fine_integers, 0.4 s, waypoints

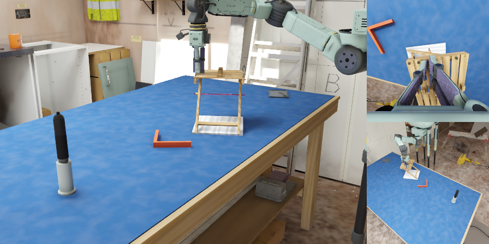R 743 251 227, -1 0 -100, 35 -94 -1, 5. Base. Camera -122 1554 529, 56 -77 -32, -81 -58 -1
74324,25097,22686,-30880,-5541,167,477,0,0,0

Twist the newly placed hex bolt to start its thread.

74174,25160,22487,-31205,-3213,185,1,6,10,0
